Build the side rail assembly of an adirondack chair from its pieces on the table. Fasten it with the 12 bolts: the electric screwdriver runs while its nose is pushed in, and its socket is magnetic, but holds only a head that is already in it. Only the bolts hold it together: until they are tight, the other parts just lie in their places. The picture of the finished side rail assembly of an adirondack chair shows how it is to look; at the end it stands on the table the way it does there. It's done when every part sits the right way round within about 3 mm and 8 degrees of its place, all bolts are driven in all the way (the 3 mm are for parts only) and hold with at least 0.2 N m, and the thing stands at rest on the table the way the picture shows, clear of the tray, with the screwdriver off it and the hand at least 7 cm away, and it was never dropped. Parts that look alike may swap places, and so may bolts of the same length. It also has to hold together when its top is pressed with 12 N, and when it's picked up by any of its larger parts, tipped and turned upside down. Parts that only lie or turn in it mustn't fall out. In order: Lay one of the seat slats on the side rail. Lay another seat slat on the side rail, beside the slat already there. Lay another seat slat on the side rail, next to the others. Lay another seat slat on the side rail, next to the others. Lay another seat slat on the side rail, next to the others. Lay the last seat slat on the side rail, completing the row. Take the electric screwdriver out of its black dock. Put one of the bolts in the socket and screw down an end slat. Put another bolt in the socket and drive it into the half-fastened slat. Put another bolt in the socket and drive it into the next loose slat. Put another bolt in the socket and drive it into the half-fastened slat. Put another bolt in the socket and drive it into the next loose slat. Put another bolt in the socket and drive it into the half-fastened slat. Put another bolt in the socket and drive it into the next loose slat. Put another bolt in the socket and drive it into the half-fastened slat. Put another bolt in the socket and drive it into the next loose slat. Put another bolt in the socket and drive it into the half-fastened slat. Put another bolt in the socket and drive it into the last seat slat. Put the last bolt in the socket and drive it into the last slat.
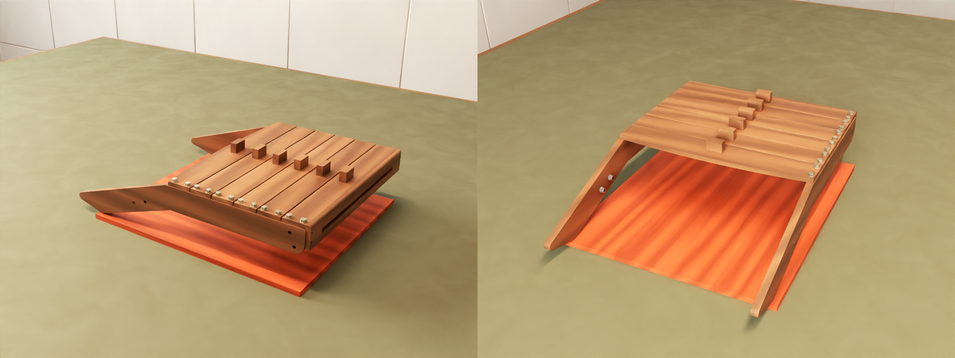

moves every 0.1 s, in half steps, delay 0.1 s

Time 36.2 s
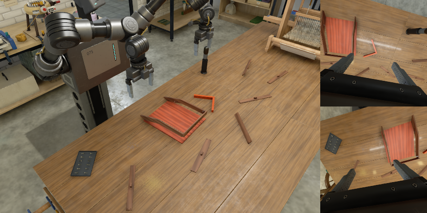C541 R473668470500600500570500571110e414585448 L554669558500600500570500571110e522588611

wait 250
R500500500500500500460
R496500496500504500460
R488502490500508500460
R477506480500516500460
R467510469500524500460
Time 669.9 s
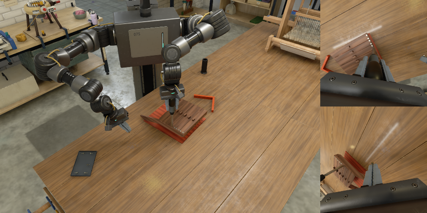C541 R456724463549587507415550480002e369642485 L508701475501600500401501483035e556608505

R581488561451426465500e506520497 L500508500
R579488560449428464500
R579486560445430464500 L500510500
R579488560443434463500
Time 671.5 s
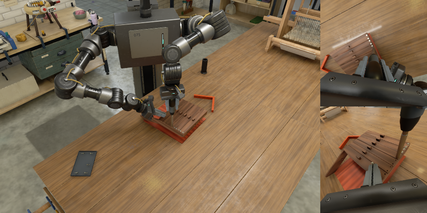C541 R499729493581557514517501401002e384666480 L508701475500600500402500482035e557608506

R499504497 L500506500
L500502500
L500498500
L500496500
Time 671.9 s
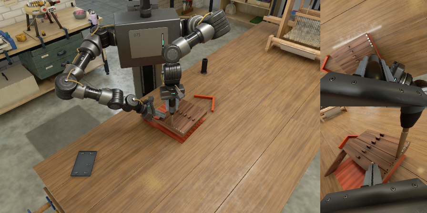C541 R499730493581557514517501401002e384667480 L508701475500600500401500483035e557608506

hold
hold
L500500500
hold
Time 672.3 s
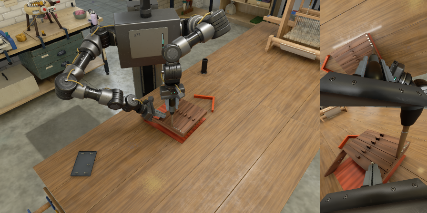C541 R499730493581557514517501401002e384667480 L508701475500600500401500483035e557608506

hold
hold
hold
hold
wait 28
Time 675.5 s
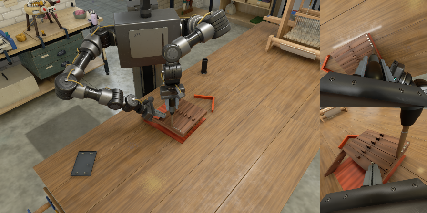C541 R499730493581557514517501401002e384667480 L508701475500600500401500483035e557608506

hold
L500498500
L500494500
L500492500
L500488500
L500482500
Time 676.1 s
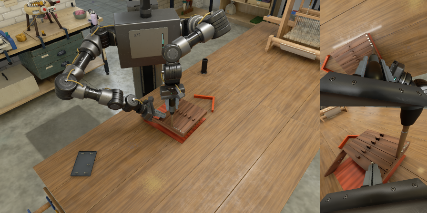C541 R499730493581557514517501401002e384667480 L508700475500600500401500483035e557608506

L499482502
R500498500
R499494497 L500494500
R499486488 L500488500
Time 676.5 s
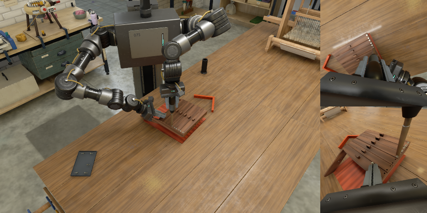C541 R499730493581557514517501401002e384667480 L508698475500600500401500483035e557606507

R499478477499500497500 L498478499
R498472465500500491500 L495462497e493472510
R498470453501500485500 L490448493
R499470438504500475500 L482438486
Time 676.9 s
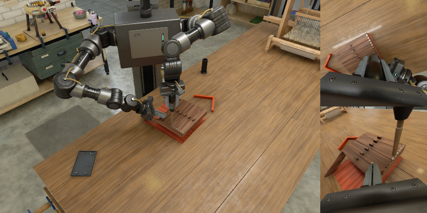C541 R499727489582555514517500401002e383665480 L508694475500600500401500483035e556604508

R498474427506500467500 L475438480
R496478423508500459500 L468448474
R495480425507500454500 L464460470
R495488436507502456500 L467478473
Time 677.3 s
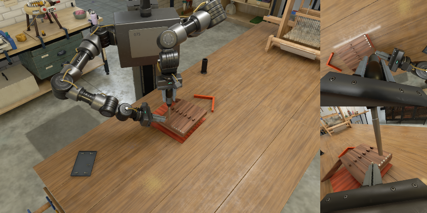C541 R499721476591537516517501402002e379669483 L504683471500600500401500483035e550597510

R497492446507502461500 L470488475
R499494463504502471500 L480498482
R499494477501500480500 L488502489
hold
